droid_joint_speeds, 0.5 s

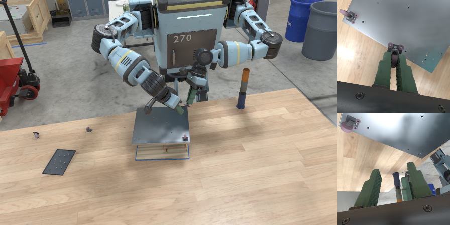R joints 112 36 -114 76 -44 74 82, 500 -174 235, -31 45 -84, -82 -57 -1, 42. L joints 92 11 -91 105 -120 70 10, 420 -94 204, 27 -35 -90, -96 -11 -24, 10. Torso joints 488. Base. Camera 1379 -349 927, -77 12 -62, 19 98 -4

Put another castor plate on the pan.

[0.41, 0.16, -0.35, 0.53, -0.57, -0.22, 0.39, 0.62, -0.17, -0.33, 0.16, -0.25, 0.22, 0.62, 1.52, 1.00, -0.003, 0.000, 0.000, 0.000]
